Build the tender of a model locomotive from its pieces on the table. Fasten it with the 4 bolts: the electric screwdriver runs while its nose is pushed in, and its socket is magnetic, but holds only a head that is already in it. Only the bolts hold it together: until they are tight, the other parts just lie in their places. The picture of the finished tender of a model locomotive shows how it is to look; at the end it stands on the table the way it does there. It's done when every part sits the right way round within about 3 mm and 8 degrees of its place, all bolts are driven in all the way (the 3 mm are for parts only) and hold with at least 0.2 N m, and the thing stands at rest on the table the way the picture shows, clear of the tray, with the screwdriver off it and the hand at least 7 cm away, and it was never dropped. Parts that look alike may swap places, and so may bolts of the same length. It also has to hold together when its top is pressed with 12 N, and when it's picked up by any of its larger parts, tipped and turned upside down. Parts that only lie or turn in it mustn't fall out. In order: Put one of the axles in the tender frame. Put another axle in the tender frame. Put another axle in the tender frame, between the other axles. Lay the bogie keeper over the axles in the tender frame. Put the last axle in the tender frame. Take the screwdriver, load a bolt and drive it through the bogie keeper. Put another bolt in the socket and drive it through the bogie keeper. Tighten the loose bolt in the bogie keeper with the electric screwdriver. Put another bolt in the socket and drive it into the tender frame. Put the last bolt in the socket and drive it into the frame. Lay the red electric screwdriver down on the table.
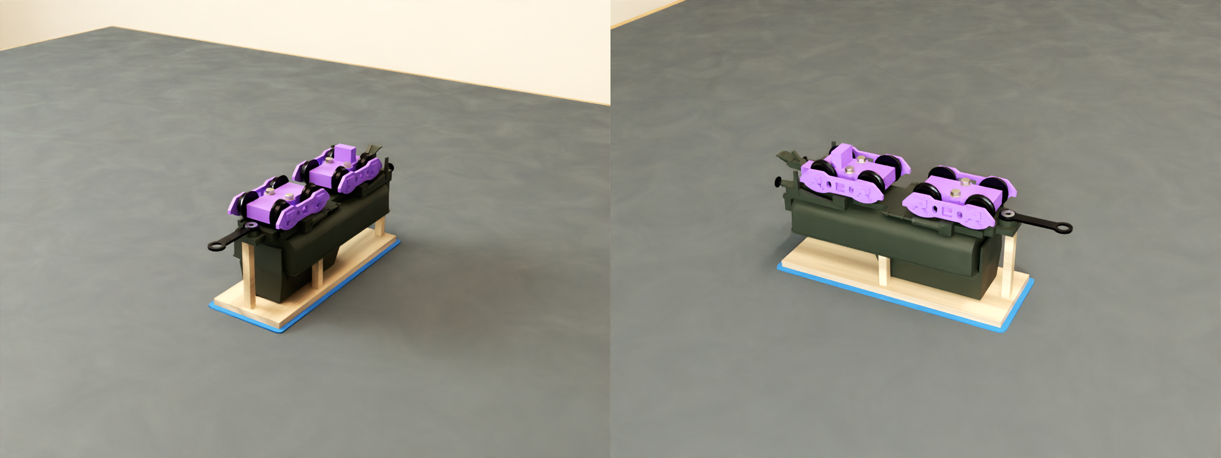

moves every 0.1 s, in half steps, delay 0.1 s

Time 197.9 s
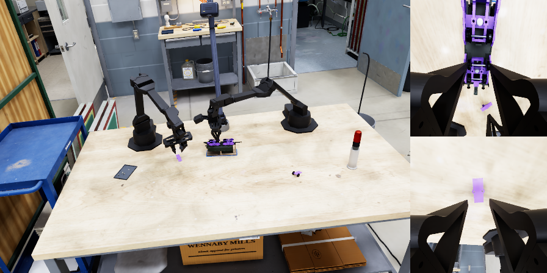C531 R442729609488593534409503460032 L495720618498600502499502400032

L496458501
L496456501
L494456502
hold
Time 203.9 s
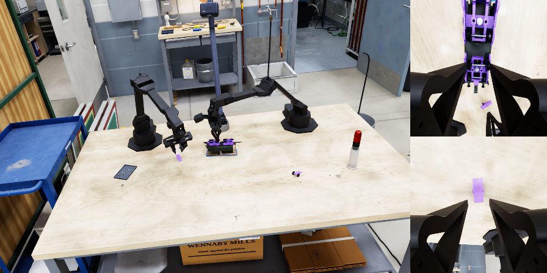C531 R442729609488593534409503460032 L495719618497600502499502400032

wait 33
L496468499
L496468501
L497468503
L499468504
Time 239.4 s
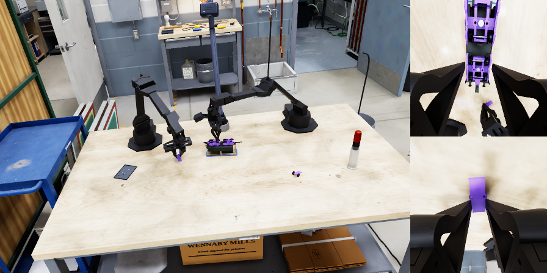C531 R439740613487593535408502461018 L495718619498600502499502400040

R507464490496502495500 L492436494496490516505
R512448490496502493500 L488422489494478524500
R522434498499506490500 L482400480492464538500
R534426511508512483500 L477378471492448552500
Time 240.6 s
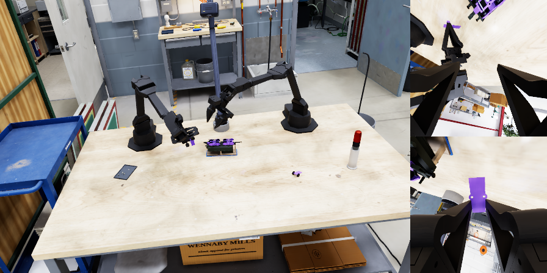C531 R464717628536553577411543512018 L489687605437574477570542442060

R596382465563546443500 L537360462520438578500
R584380445558544440500 L537380471514452565500
R572380430555544439500 L529402477508466550500
R555382414551544438500 L514426484503480534500
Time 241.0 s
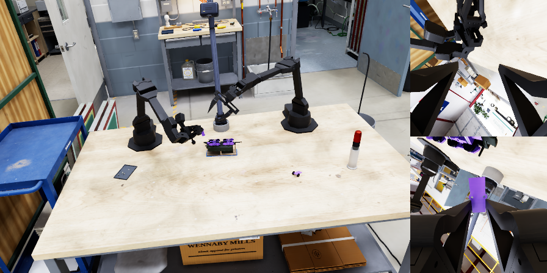C531 R478700622564512576433556548018 L493675600424554464565569468060

R537384402547544437500 L503448489500488521500
R520388393542544436500 L503464495499494511500
R504394391537542440500 L504474499
R493408396532540443500
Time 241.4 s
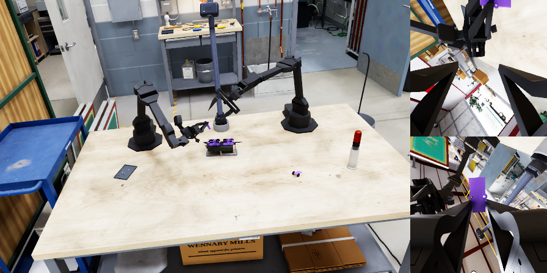C531 R483685608577472557465556575018 L493673598423550461562574473060

R487424408526534451500 L503476503
R484442430516526462500
R484458450511518474500
R489468474504512484500
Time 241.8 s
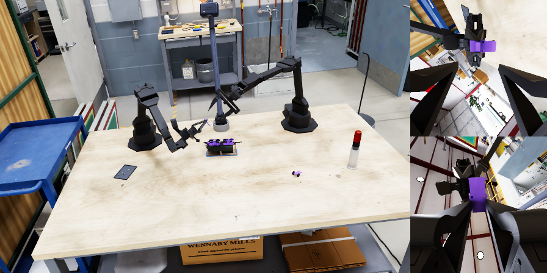C531 R482676597577451541487551585018 L493673598423550461562574473060

R493478490
hold
hold
R494486502
hold
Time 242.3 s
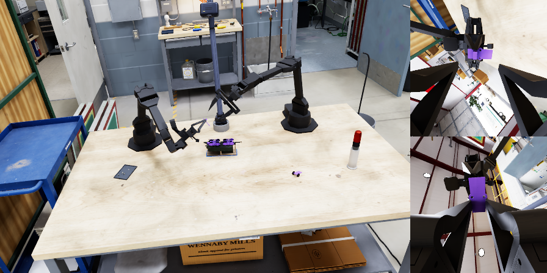C531 R481675594577448537492550586018 L493673598423550461562574473060

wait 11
L503474503
hold
hold
hold
hold
hold
hold
hold
R496484501
hold
hold
hold
hold
hold
hold
hold
hold
hold
hold
L501476502
L492480502
L486484502498500507500
L482490501500500506500
L477494498
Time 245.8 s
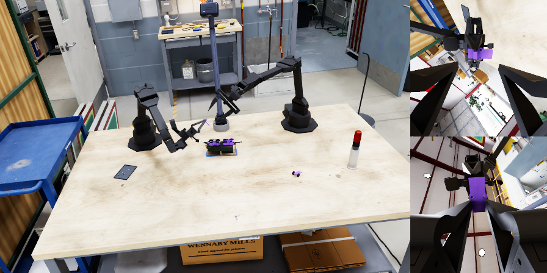C531 R481675594577448537492549587018 L493673598423550460562574473060

L474496497500500508500
L474496497
L474496497
L476494496
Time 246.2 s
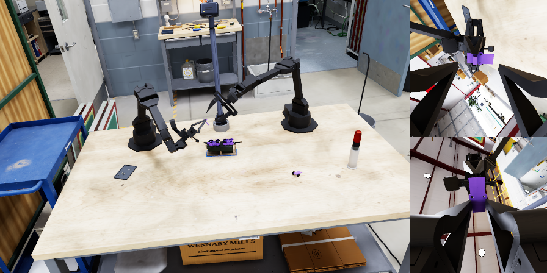C531 R481675594577448537492549587018 L490676598422550461561575474060

L478490496
L482486495
hold
hold
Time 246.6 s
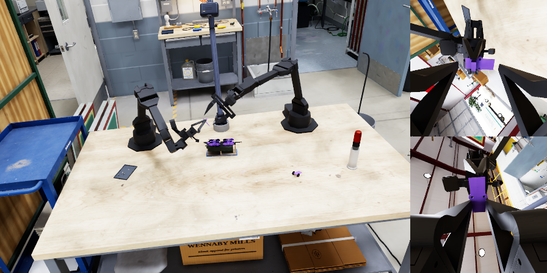C531 R481675594577448537492549587018 L487678597422549461561575474060

L494478500
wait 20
L494480500
L493482498
L491484496
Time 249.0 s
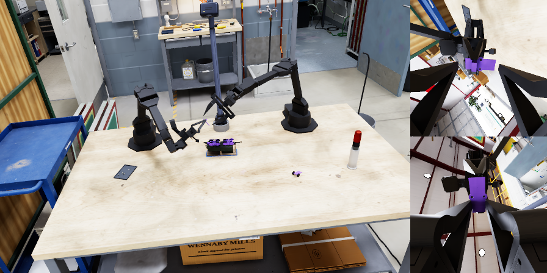C531 R481675594577448537492549587018 L487678597422549461560575474060

L488484495
L486484496
L486484496
L486482496
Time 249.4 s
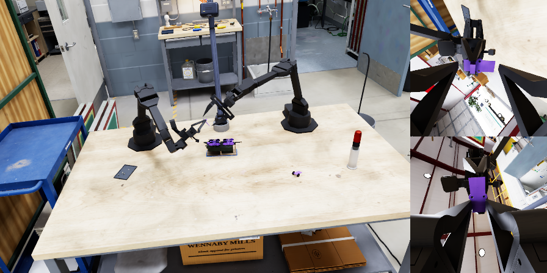C531 R481675594577448537492549587018 L486680596422549461561575474060

L486482496
hold
hold
hold
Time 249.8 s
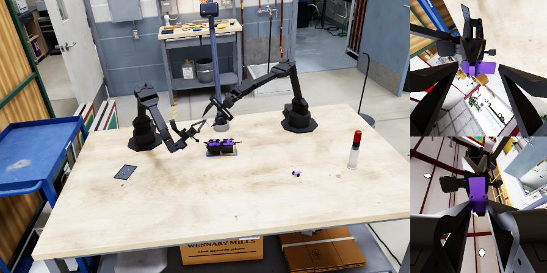C531 R481675594577448537492549587018 L484680595422549461561575474060

hold
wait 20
L496474501
L496466501
L496458501
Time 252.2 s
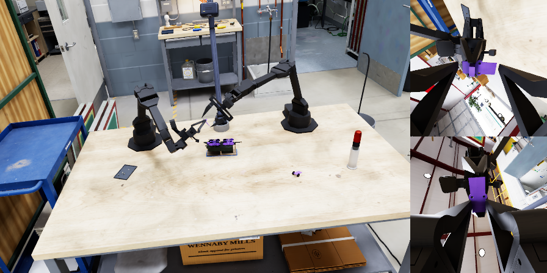C531 R481675594577448537492549587018 L484680595422549461560575474060

L501456502
L504458505
hold
hold
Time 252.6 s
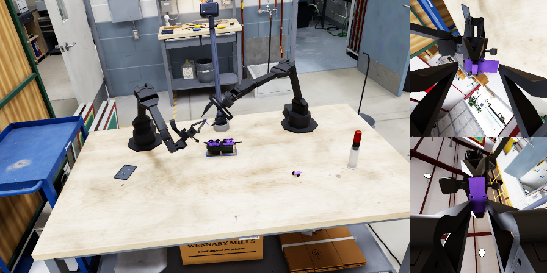C531 R481675594577448537492549587018 L484679595422550461561575474060

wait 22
L505466503
L507474502
L507478502
L504478501
hold
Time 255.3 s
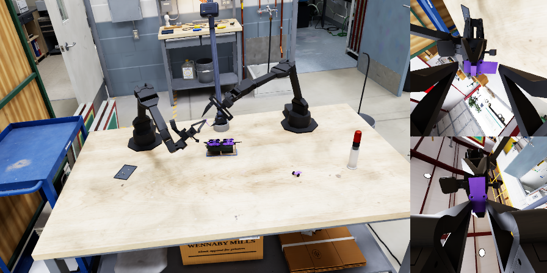C531 R481675594577448537492549587018 L484680595422550462561575474060

L504470499
L504470499497500505500
hold
hold
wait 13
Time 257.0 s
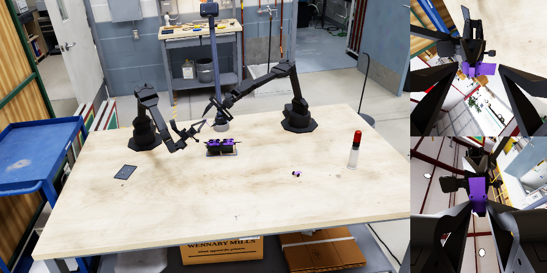C531 R481675594577448537492549587018 L484680595422550462561575475060

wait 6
L502470499
L502472501
L501474502497500505496
hold
L501474502497500505496
L501474502497500505496
L501474502497500505496
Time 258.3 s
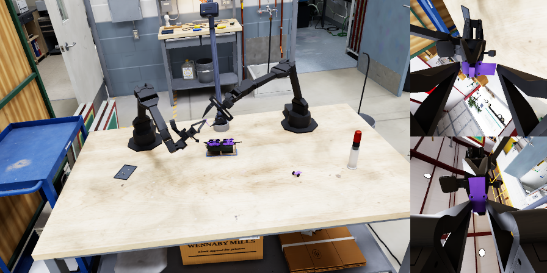C531 R481675594577448537492549587018 L484680595422550462561575475052

L501474502497500505496
L501474502497500503496
L501474502497500505496
hold
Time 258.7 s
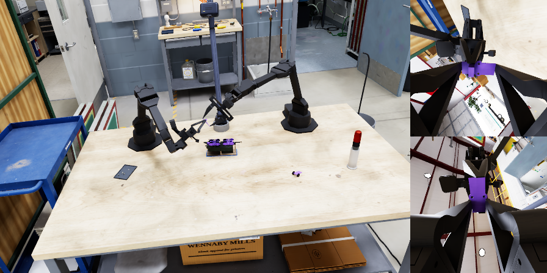C531 R481675594577447537492549587018 L484680595422550462561575475048

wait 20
R497484503497500497515
hold
hold
hold
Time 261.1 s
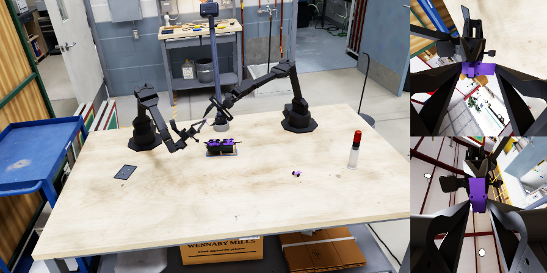C531 R481675594577447537492549587033 L484680595422550462561575475048

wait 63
L501472502
hold
hold
hold
hold
hold
hold
hold
hold
hold
hold
hold
hold
hold
hold
hold
hold
hold
hold
hold
hold
hold
hold
hold
hold
hold
hold
hold
hold
R494486502 L503468503
R489494499 L510458507
R480502495499500498500 L514456513497502503500
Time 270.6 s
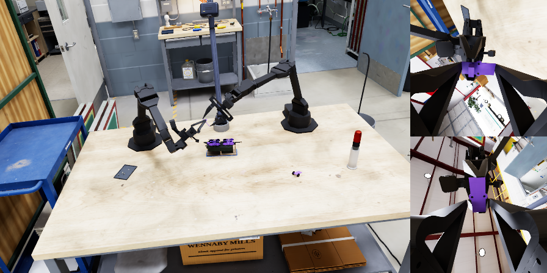C531 R481675594577447537492549587033 L484681595422550462561575475048

R468512490 L510464520502504499500
R459520487497500503500 L502478529508506492500
R449526489489500512500 L493502541515510481500
R440532494476500525504 L483530550524512468500
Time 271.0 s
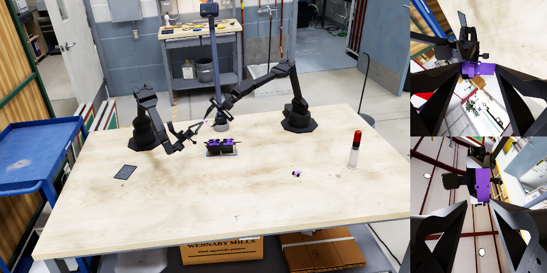C531 R477677593577448537491550586033 L485683598424556466564573477048

R430542503464500541500 L479572560532512451500
R420548510449500556500 L484596563535510440500
R406556514440500567500 L496602566536506430500
R395566511436500574500 L510596566533500426500
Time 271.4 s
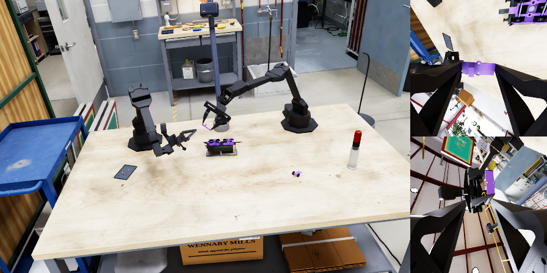C531 R467688593586474545477559577037 L483695606441578482580558485048

R385574505436500576500 L526586563528494423500
R379572499440500573500 L537572556522490429500
R373568492442500568500 L537556544515490442500
R368562487445500563500 L532540533509492458500
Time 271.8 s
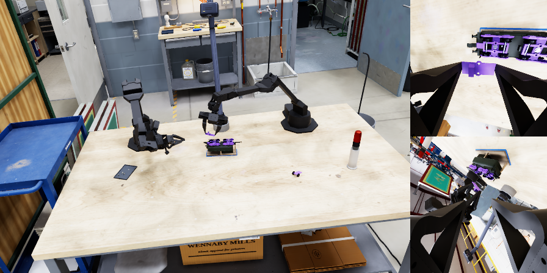C531 R450703593585524546450565558037 L487711616478597496597522495048

R364552482447500561500 L522530519503494474500
R364542480450500560500 L512518511501498487500
R361534479452500559500 L504506505
R359526479454498559504
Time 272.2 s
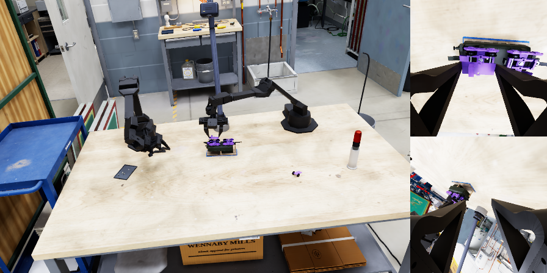C531 R429714591571560537429557542037 L491718619494600499600506499048

R357518478456498556500
R355512479458496556500
R351504480459496555497
R349496480462496556500 L496490501
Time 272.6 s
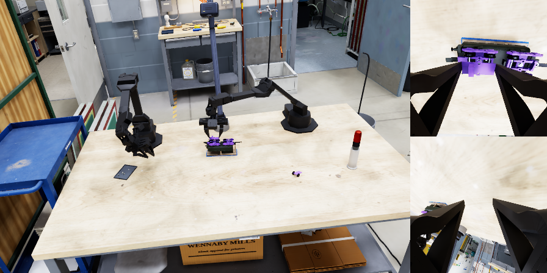C531 R408720588548585523414540531041 L491719619495600499600505499048

R351488482462494556500
R358482484465494553500
R370482489468494549500 L496488501499500502500
R390488494474496541500 L496488501
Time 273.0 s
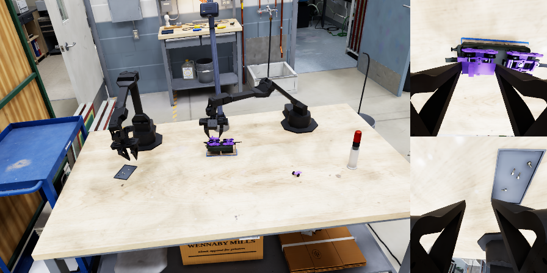C531 R386721585521597509404518523038 L492719619495600499600505499048

R418500498481496530504
R446510499489496520500
R468512499493498512500
R483510499495500505497
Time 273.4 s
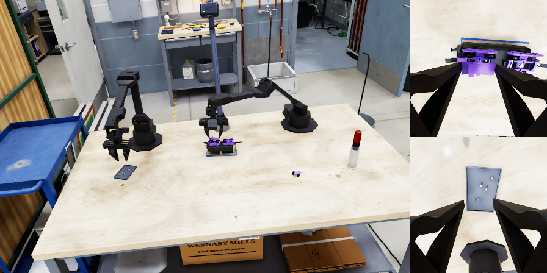C531 R373723585506600503402505520042 L492719619495600499600505499048

R491506498497500503500
R496504499
hold
hold
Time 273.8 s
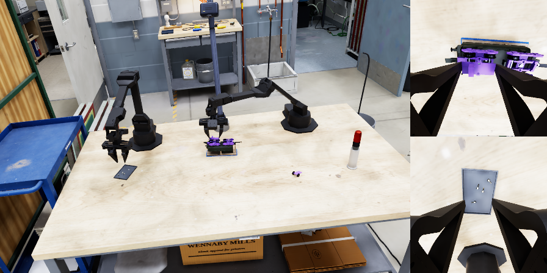C531 R372724585504600501402504520039 L492719619495600499600505499048

hold
hold
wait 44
L497484497500498500500
L496484493501498498500
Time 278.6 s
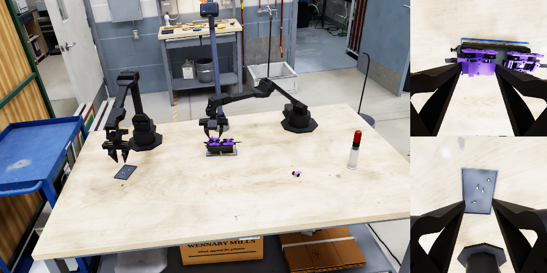C531 R372724585504600501402504520039 L491719619495600499600505499048

L496488493501498498500
L496492493501498498500
hold
hold
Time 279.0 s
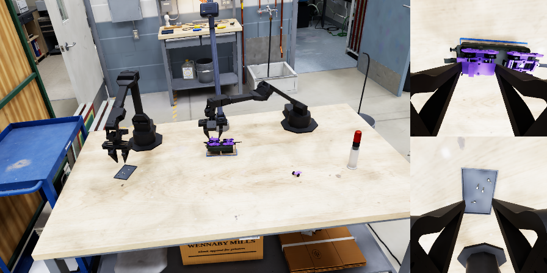C531 R372724585504600501402504520039 L491720619499600501600501499048

L499486496
hold
L499484496
hold
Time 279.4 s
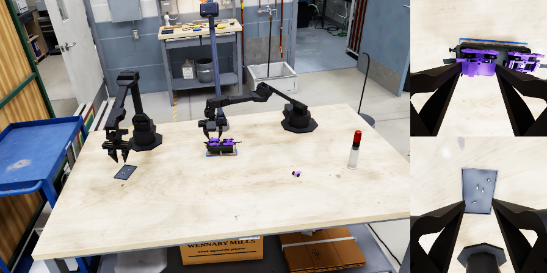C531 R372724585504600502402504520039 L491721619499600501600501499048

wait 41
L499480498
L500480500
hold
hold
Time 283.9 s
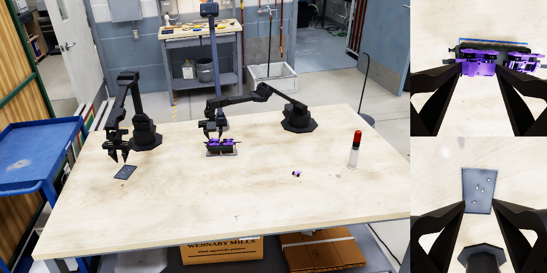C531 R372724585504600502402504520039 L491721619500600502600500500048

hold
hold
hold
hold
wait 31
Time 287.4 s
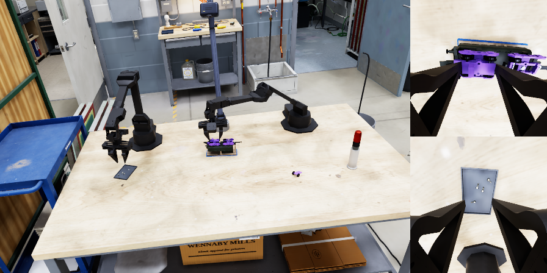C531 R372725585504600502402504520039 L492722619500600502600500500048

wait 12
L496470499
L496472501
L496474501
L496476501
L496472501
L496470501
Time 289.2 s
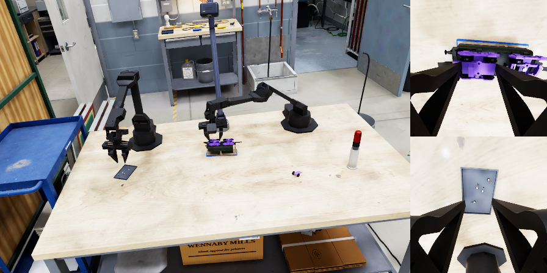C531 R372725585504600502402504520039 L492724619500600502600500500048

hold
hold
hold
hold
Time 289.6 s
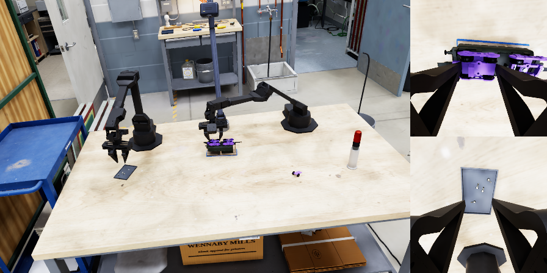C531 R372725585504600502402504520039 L492724619500600502600500500048

hold
hold
hold
hold
hold
hold
hold
hold
hold
hold
hold
hold
hold
hold
hold
hold
hold
hold
hold
hold
hold
hold
hold
hold
hold
hold
hold
hold
hold
hold
hold
hold
hold
hold
hold
hold
hold
hold
hold
hold
L496472499
hold
L496474499
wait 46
L495470497
L495466497498500507500
L495462497
L495460497496500509514
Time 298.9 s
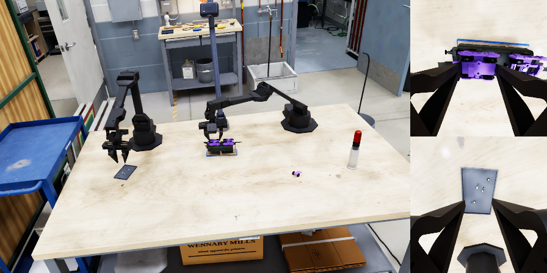C531 R372725585504600502402504520039 L492723619500600502600500500048

L495462497496500507512
hold
hold
hold
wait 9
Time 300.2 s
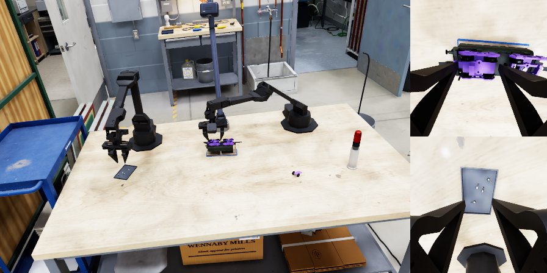C531 R372725585504600502402504520039 L492723619499600502600501500060

hold
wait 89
L498460499
L498450499495500512500
L498436499494498514500
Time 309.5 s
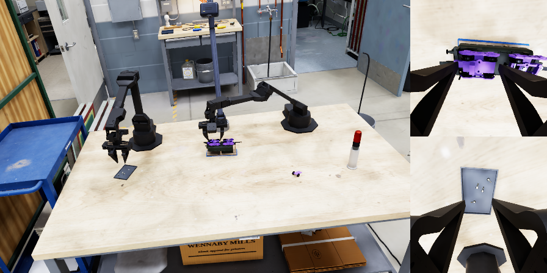C531 R372725585504600502402504520039 L492723619499600502600501500060

L499420496493498519500
L500400494491496521500
L508394483491490521500
L517398466493480521503
